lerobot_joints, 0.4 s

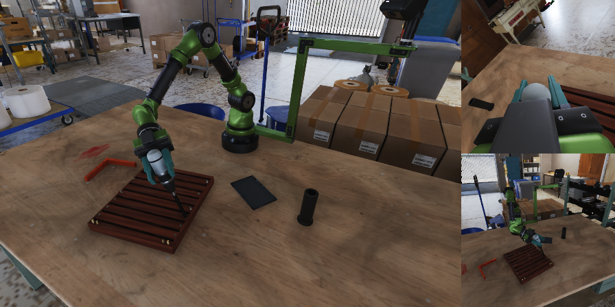R joints 22 30 9 104 66 65 -128, 526 54 194, 55 74 -39, 70 -66 -28, 41. Camera 871 459 586, -72 -42 -54, -51 86 1
{"j1.pos": 22.3, "j2.pos": 30.0, "j3.pos": 9.4, "j4.pos": 103.8, "j5.pos": 65.8, "j6.pos": 65.1, "j7.pos": -127.9, "grip.pos": 44}

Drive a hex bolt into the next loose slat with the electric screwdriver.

{"j1.pos": 23.0, "j2.pos": 29.0, "j3.pos": 9.2, "j4.pos": 103.9, "j5.pos": 64.6, "j6.pos": 66.6, "j7.pos": -127.1, "grip.pos": 34}
